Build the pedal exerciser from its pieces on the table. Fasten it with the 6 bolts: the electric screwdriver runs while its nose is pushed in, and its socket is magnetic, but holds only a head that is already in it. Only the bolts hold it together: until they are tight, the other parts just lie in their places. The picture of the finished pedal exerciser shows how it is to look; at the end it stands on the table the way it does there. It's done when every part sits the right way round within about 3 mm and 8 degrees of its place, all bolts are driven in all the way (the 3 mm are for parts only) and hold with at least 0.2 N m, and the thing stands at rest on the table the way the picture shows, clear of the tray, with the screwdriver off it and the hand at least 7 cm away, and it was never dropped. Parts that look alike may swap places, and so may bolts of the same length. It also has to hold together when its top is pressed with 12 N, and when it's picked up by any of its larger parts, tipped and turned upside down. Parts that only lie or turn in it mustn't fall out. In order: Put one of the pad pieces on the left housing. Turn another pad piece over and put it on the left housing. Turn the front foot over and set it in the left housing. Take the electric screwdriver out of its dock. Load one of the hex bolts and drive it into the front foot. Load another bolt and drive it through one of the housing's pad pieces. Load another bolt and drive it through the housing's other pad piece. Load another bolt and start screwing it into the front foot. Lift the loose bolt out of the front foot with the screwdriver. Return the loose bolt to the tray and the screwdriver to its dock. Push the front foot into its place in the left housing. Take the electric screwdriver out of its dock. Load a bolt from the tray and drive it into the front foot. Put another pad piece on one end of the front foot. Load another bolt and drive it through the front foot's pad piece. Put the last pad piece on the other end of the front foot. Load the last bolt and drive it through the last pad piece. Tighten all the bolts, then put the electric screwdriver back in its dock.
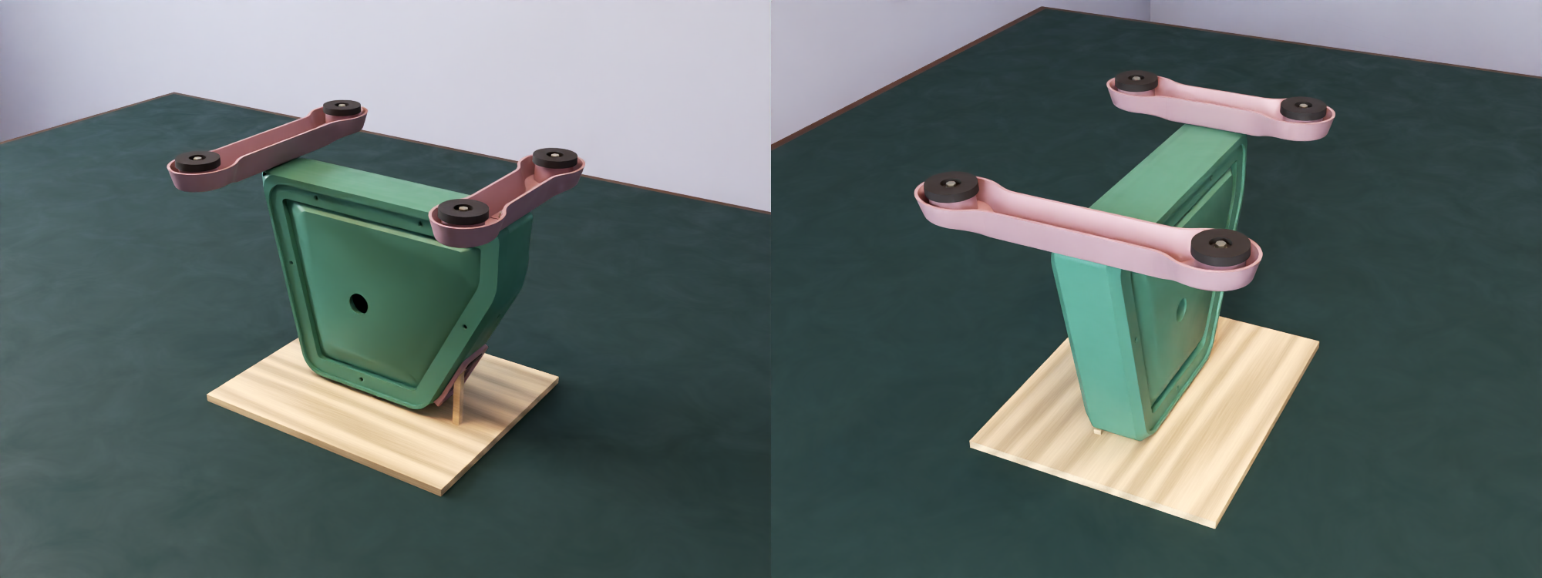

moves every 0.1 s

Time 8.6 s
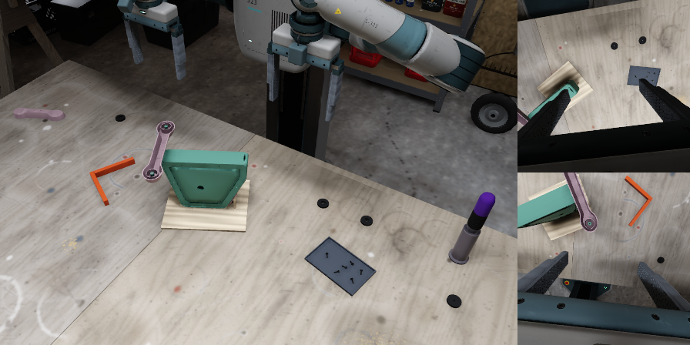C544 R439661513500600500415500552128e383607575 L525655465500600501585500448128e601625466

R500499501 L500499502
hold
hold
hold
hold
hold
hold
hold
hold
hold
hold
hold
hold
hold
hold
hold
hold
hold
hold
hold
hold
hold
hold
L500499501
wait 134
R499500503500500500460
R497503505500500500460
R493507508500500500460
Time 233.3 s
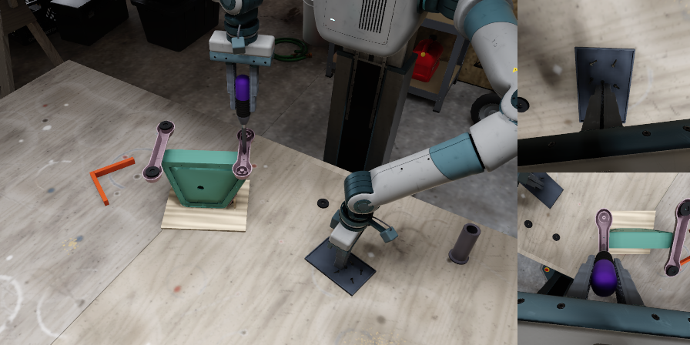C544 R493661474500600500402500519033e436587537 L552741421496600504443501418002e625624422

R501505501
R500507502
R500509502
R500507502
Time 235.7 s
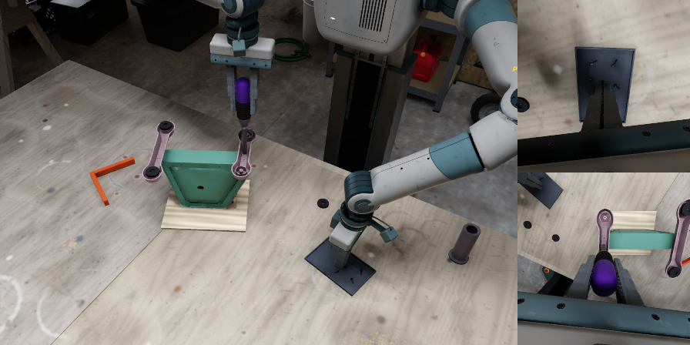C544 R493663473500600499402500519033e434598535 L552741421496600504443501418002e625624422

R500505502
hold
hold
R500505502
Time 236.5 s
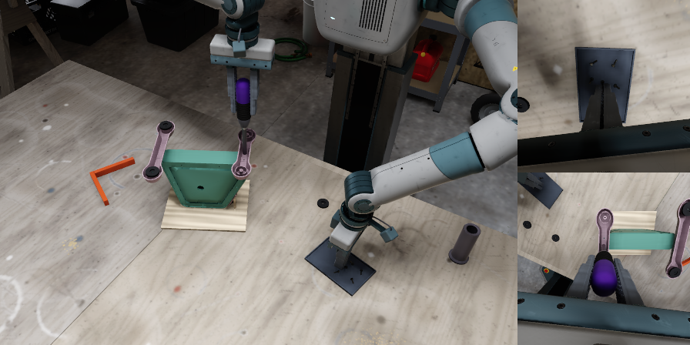C544 R493664473500600499402500519033e434599535 L552741421496600504443501418002e625624422

R500505502
hold
hold
hold
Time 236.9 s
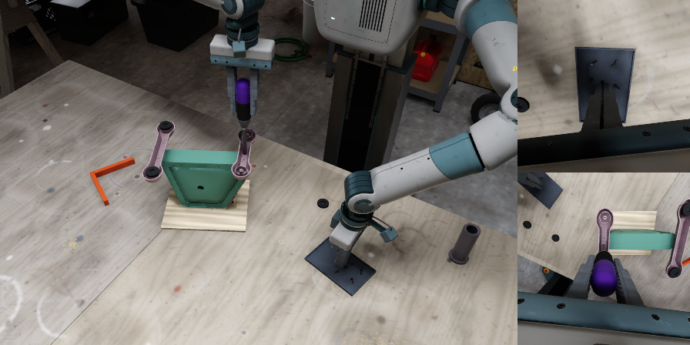C544 R493664473500600499402500519033e434599535 L552741421496600504443501418002e625624422

R500505502
hold
hold
R500505502
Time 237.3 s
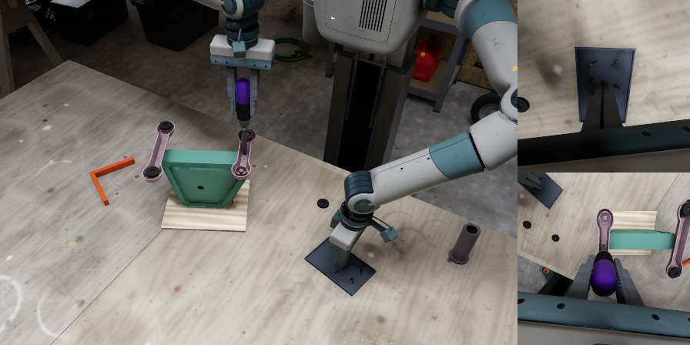C544 R493664473500600499402500519033e434599535 L552741421496600504443501418002e625624422

hold
hold
hold
hold
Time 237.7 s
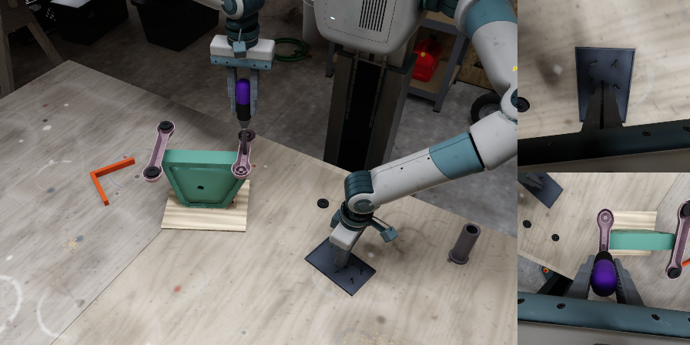C544 R493664474500600499402500518033e434599535 L552741421496600504443501418002e625624422

R500505501
hold
hold
hold
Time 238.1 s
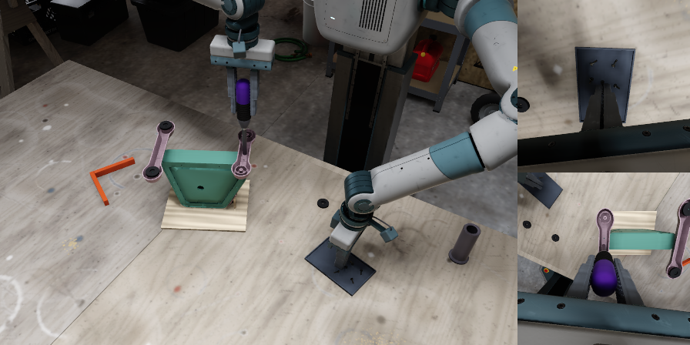C544 R493664473500600499402500519033e434599535 L552741421496600504443501418002e625624422

Re499549493
hold
hold
hold
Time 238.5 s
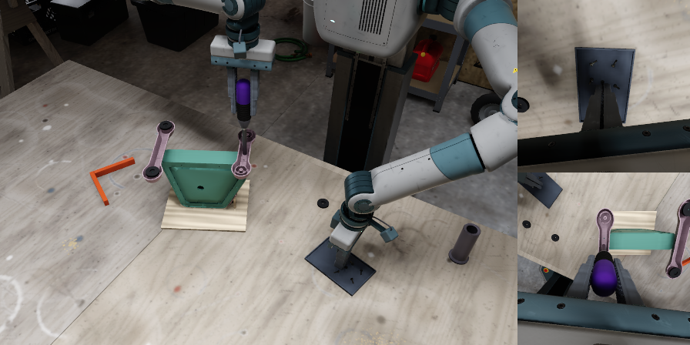C544 R493664473500600500402500519033e434609533 L552741421496600504443501418002e625625422

hold
hold
hold
hold
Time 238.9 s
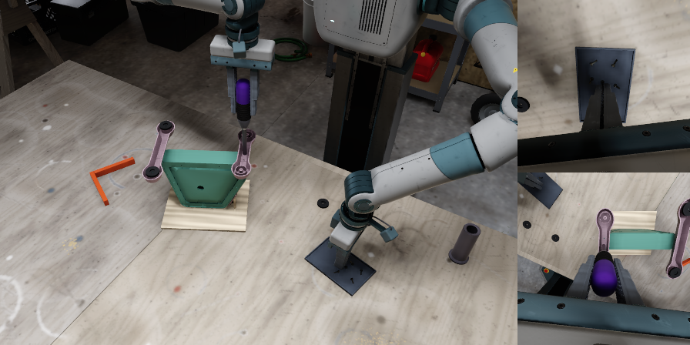C544 R493664473500600499402500519033e434610533 L552741421496600504443501418002e625625422

hold
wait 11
R501504500502500500500
R503502496506500502500
R505501491511500504500e521487473
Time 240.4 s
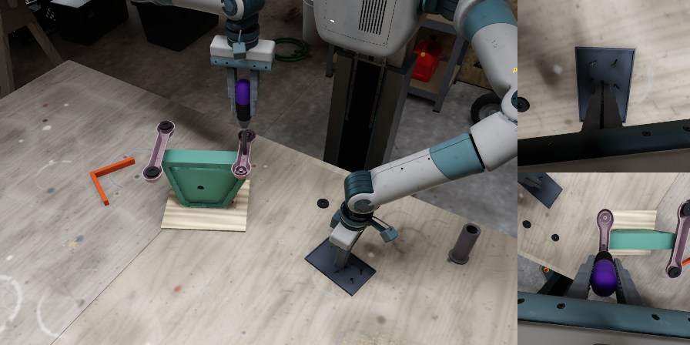C544 R494664473499600501402499519033e435610532 L552741421496600504443501418002e625625422

R507501486515500506500e532477463
R508503482519500507500e541471456
R509505480520500508500e548473453
R509507480520500508500e552478453
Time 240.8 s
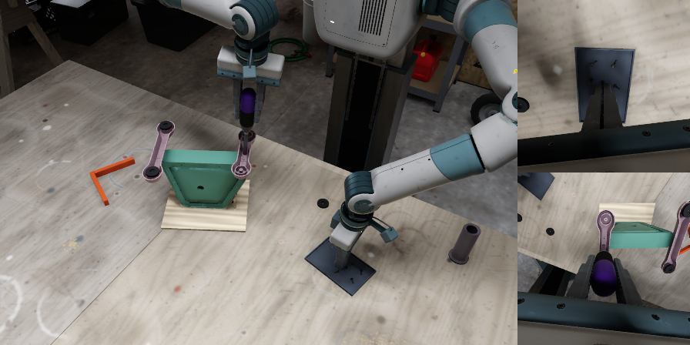C544 R496664467493598519402489518033e446601520 L552741421496600504443501418002e626625422

R508507483517500507500e549485459
R506506487513500506500
R503504494508500503500
hold
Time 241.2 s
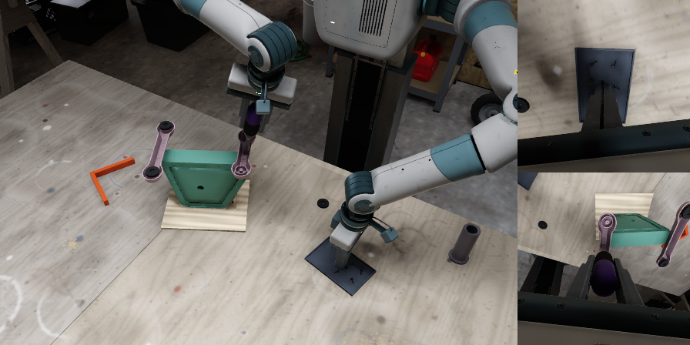C544 R498665462486593534403480515033e460597509 L552741421496600504443501418002e626625422

hold
R499502503500500500500
hold
R500502502
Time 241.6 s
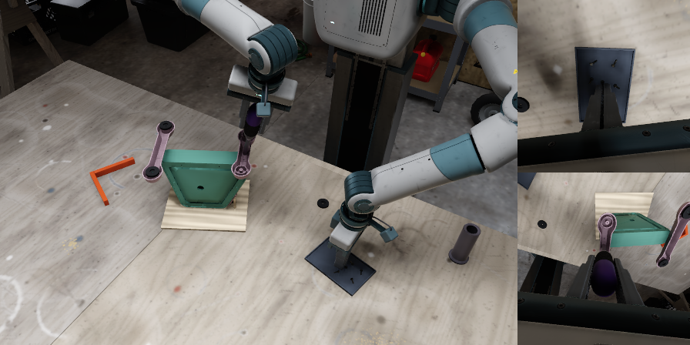C544 R498665461486592536403479515033e460597508 L552741421496600504443501418002e626625422

hold
hold
hold
hold
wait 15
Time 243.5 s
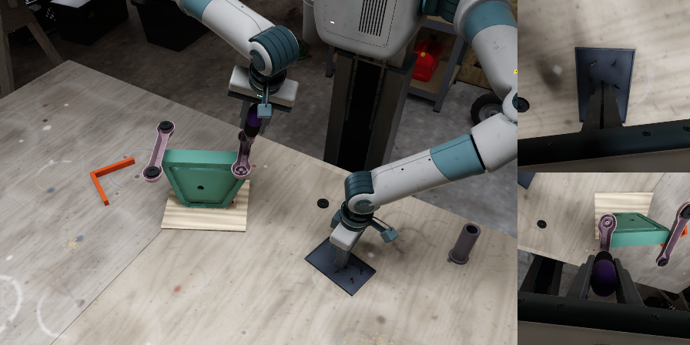C544 R498665461485592536403479515033e461597508 L552741421496600504443501418002e626625422

hold
hold
hold
hold
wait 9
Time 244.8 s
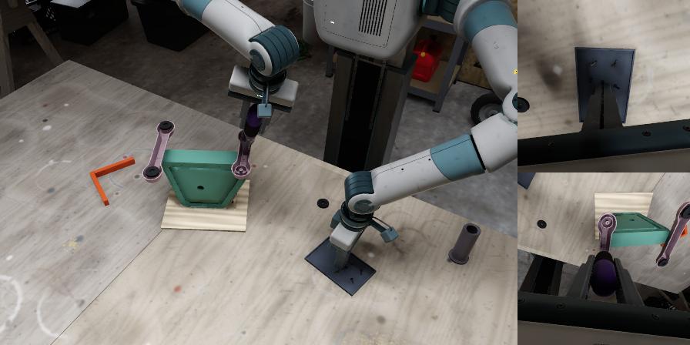C544 R498665461485592536403479515033e461597508 L552741421496600504443501418002e626625422

hold
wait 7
Re500498499
R500500502 L500497501
R500498502e503491500 L500494501
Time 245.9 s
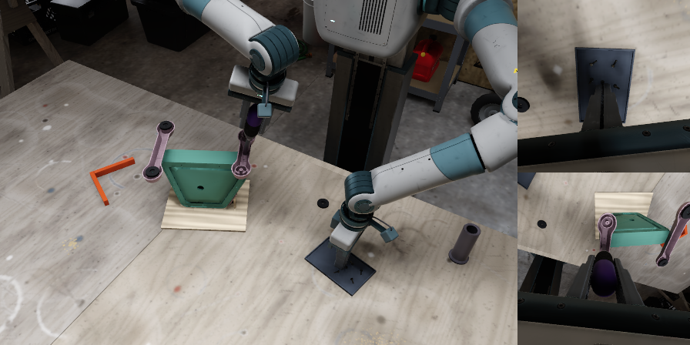C544 R498665461485592536403479515033e461596508 L552740421496600504443501418002e625625422

R500495501e505489500 L500490502
R500491500e506485500 L499485502500502501500
R501487499e508483499 L498480503501506502500
R502482498e510480499 L496478505503512503500
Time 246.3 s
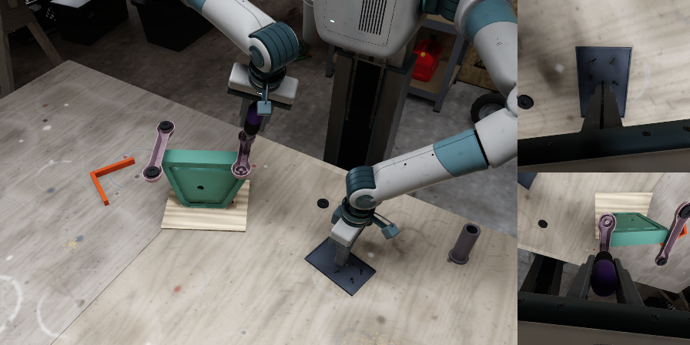C544 R498663461485592536403479515033e462592508 L552736421495600504440500420002e627622422

R505481497499500500500e512479499 L495478508504519506500
R509480496497500499500 L493478511505527509500
R516480495495500498500 L491479515506535513500
R523480495492500497500 L489479518506541517500
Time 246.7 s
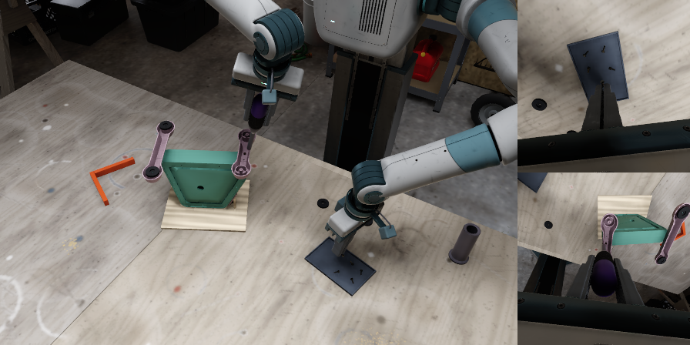C544 R502658459486593533403480515033e465585508 L550730424487598512420497440002e631621422

R532481494489500496500 L489481519505544520500
R539481493486500495500e503485504 L488481520504545522500
R545481491483500493500 L488480519502545524500
R548482491483500493500 L487480520500544526500
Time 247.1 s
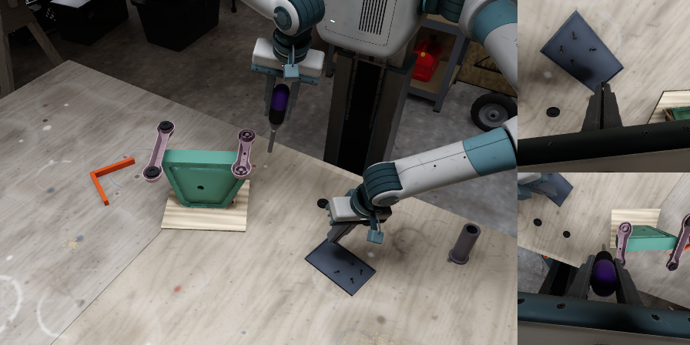C544 R514652456491598519402488518033e466581510 L546724430474593526404478484002e639625423

R546485493483500493500 L487479520499544528500
R541489494486500493500 L488479521497543529500
R534494496488500494500e500503499 L488479520496542530500
R525497497491500496500 L489478520494540532500
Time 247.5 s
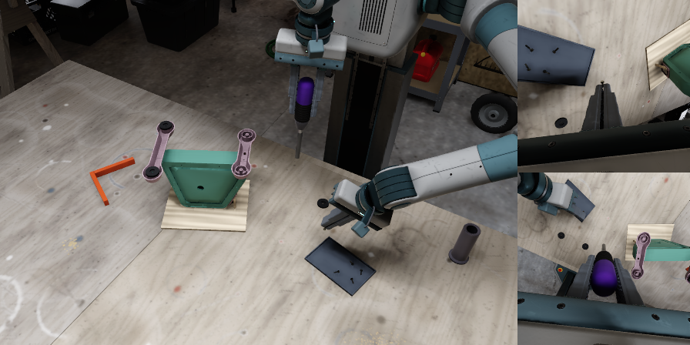C544 R527649454498600503402497519033e466578511 L542718436461584538418450527002e646631425

R515500499 L488478520493539533500
R507501501 L489477519492537535500
R503501502499500499500 L488477519490536536500
L488477518489534538500
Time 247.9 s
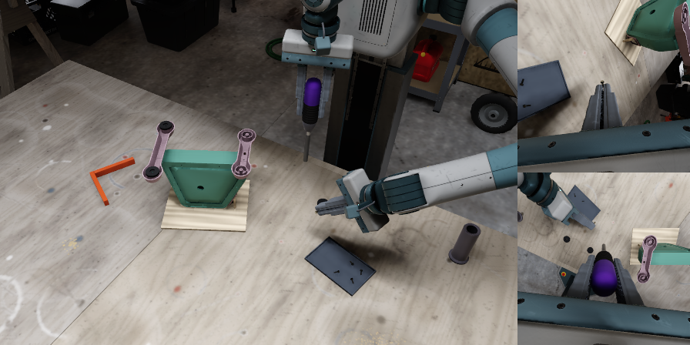C544 R529650454499600500402499519033e466579510 L539711442450571549459430559002e652639427

L489477518488532539500e509527509
L489477518487531540500
L490477518486529541500
L490476519485527542500
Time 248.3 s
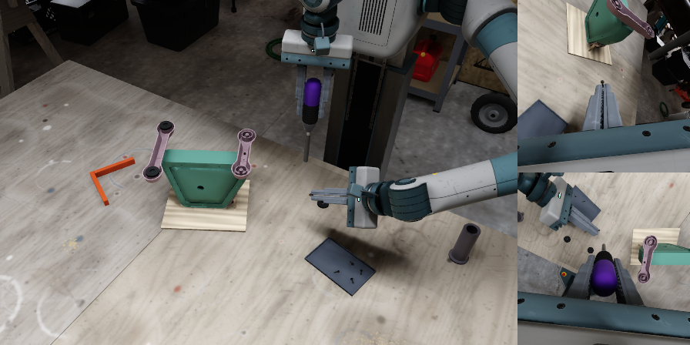C544 R529650454500600500402500519033e466579511 L535704447441556559511434574002e655647430

L490476519484524542500
L489475518483522543500
L489475518483520543500
L489476517483517542500
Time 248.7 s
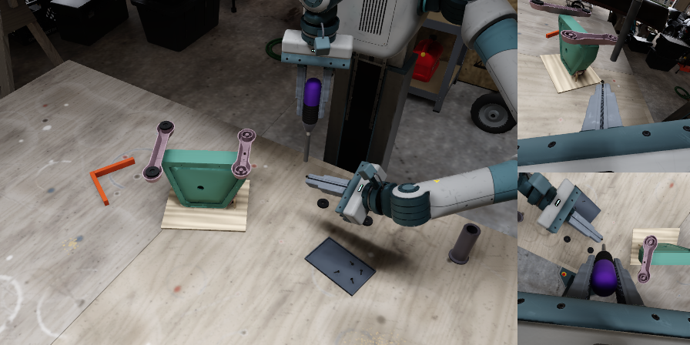C544 R529650454500600500402500519033e466579511 L532698451435540564550458576002e656657434

L491480515485514538500
L493484512487510532500
L495488509490507523500
L497492507493504516500
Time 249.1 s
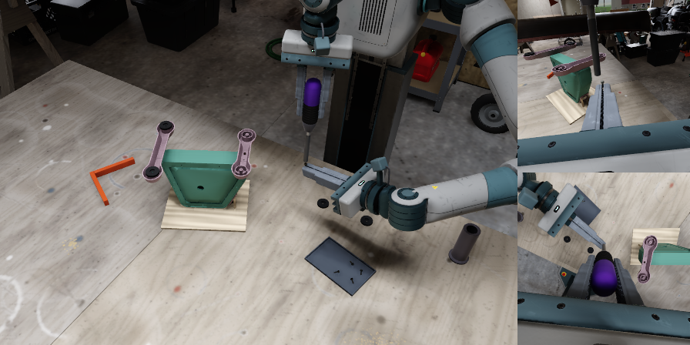C544 R529650454500600500402500519033e466579511 L530692455431525568569494572002e656666438

hold
L499497503
hold
hold
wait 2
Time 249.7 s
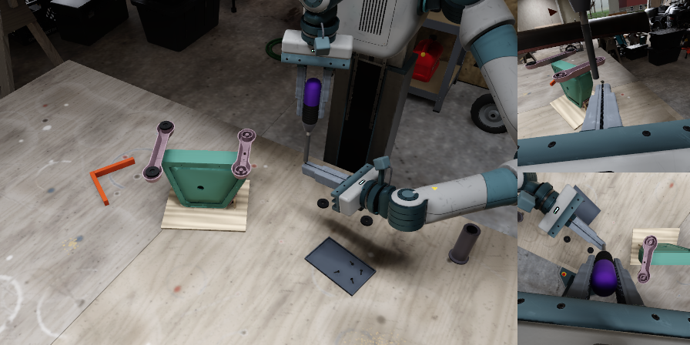C544 R529650454500600500402500519033e466579510 L530691456431522569570500571002e656668439

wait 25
R500500505
R501502509
R501503510
R502503510
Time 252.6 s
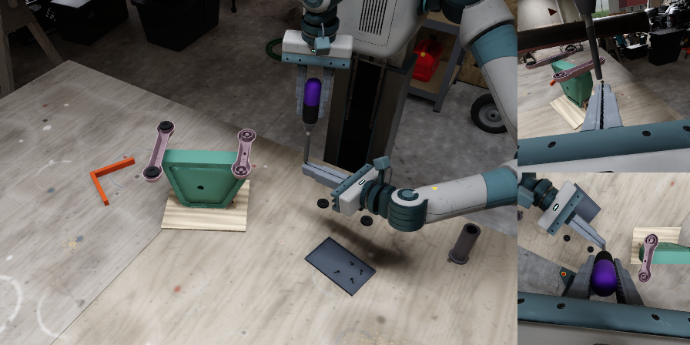C544 R530651455500600500402500518033e465579511 L530691456431522569570500571002e656668439

R501504507
R501504505
hold
R500501502
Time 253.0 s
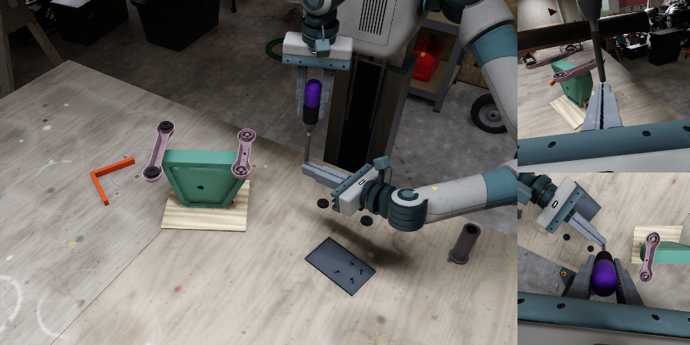C544 R530653456500600500402500519033e465580511 L530691456431523569570500571002e656668439

hold
R500499502
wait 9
R499499501
R498499499
R497499498
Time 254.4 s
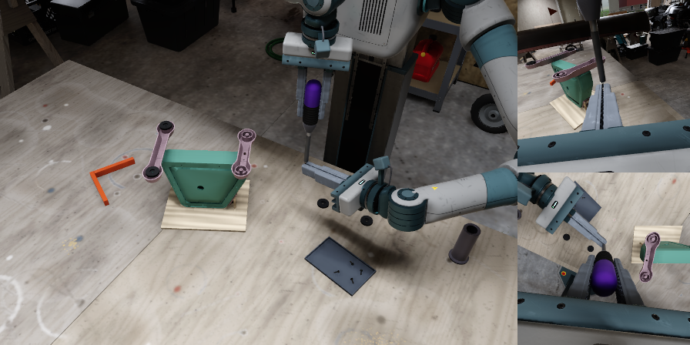C544 R530653456500600500402500519033e465580511 L530691456431523569570500571002e656668439

R498500499
R500500500
R501500501
hold
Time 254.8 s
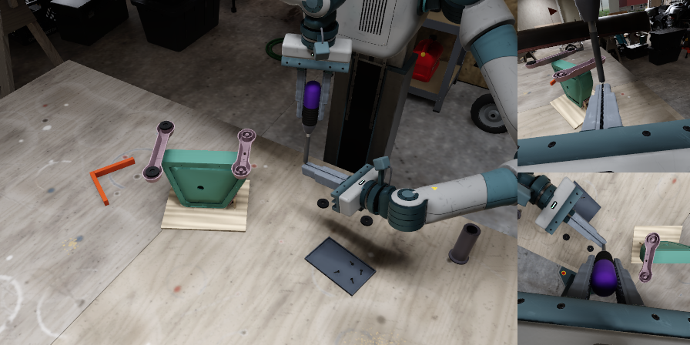C544 R530653456500600501402500519033e465581510 L530691455431523568570500571002e656668439

R502499503
R501499503
R500500504
R499499503
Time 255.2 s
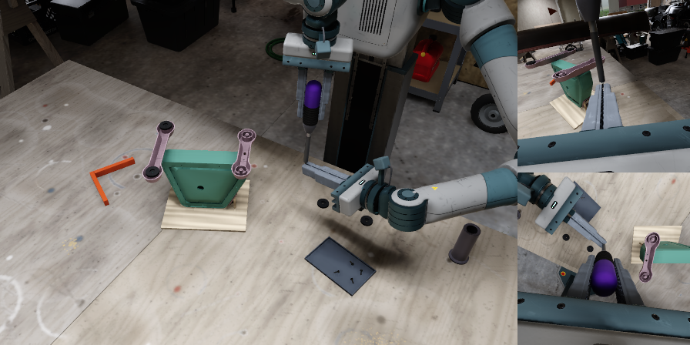C544 R530653456499600500402499519033e465580511 L530691456431523569570500571002e656668439

R498499503
R498499502500505499500
R499499501500513500500
R500499500500520500500
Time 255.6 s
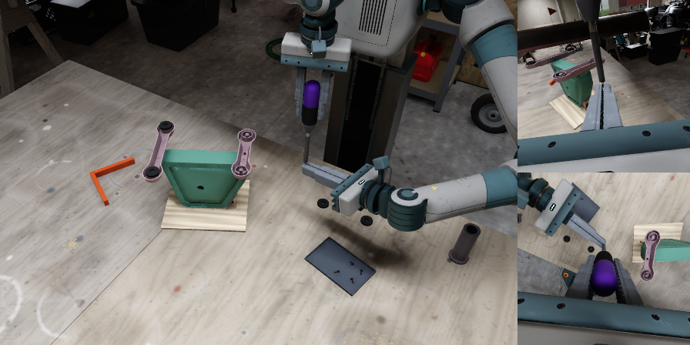C544 R530653456500600500403500525033e464580511 L529691456431523569570500571002e656668439

R501499500500524500500e505493499
R501499500499525500500
R501499500499525500500
R500499500499525500500
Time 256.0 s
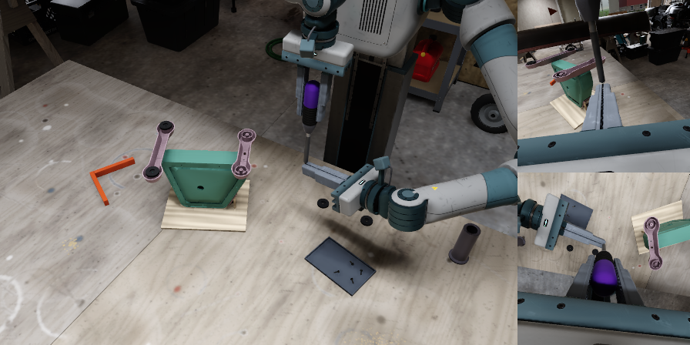C544 R530653456500600500414500550033e466578511 L530691456431523569570500571001e656668439

R500499500499526500500
R500499500499526500500 L500498502
R499498501499526500500
R499498501499525500500
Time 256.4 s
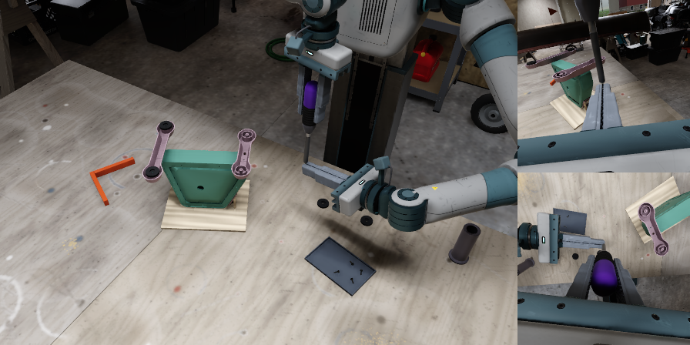C544 R530653456500600501431499572033e467576511 L530691456431523569570500571001e656668439

R499499501499525500500e503492503
R499499501499526501500
R499499501499526501500
R500499501499526501500
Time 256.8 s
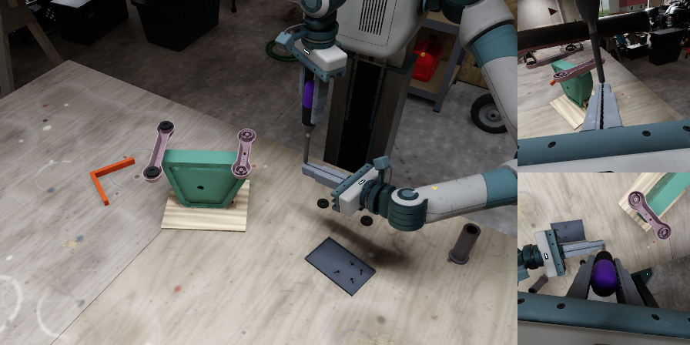C544 R530653456500600501450499587033e468573512 L530691456431523568570500571002e656668439

R499499501499525501500
R499499501499525501500
R499499501499525501500
R499499502499526501500
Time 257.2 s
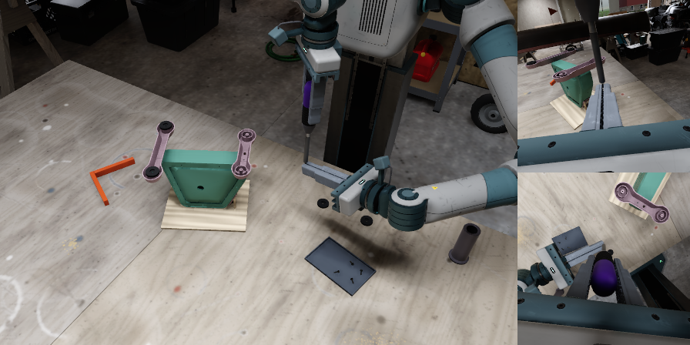C544 R530653455500600501476499597033e469571513 L530691456431523568570500571002e656668439

R499499502499526501500
R499499502499521501500
hold
R499498501499506501500
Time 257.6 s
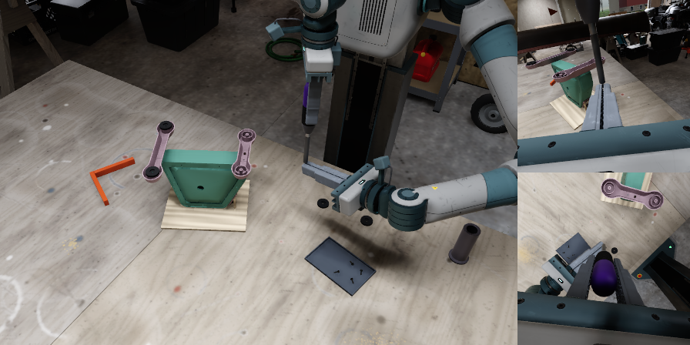C544 R530654456500600500501500600033e469569514 L530691456431523569570500571002e656668439

R499498501e503497499
hold
hold
hold
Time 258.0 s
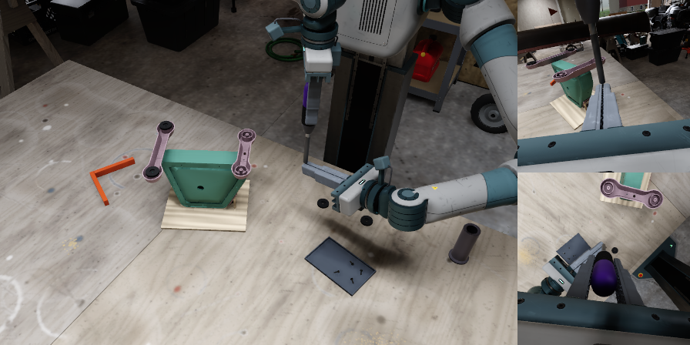C544 R530654456500600500502500600033e470568514 L530691456431523569570500571001e656668439

hold
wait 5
L500500502500500500514
L500500502500500500510
hold
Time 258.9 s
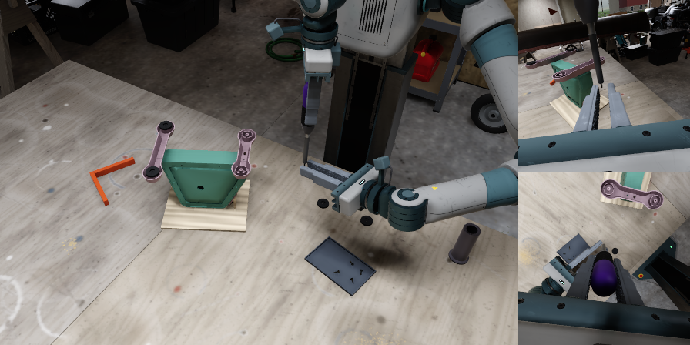C544 R530654455500600500502500600033e470568514 L530691456431522569570499571014e656668440

hold
hold
hold
hold
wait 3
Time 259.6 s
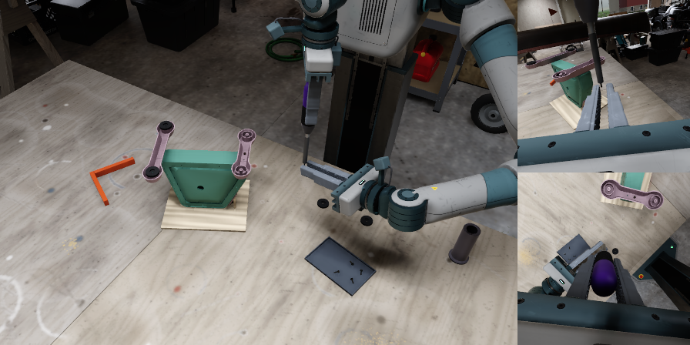C544 R530654455499600500502500600033e470568514 L530691456431522569570500571012e656668440

R500498502
hold
hold
hold
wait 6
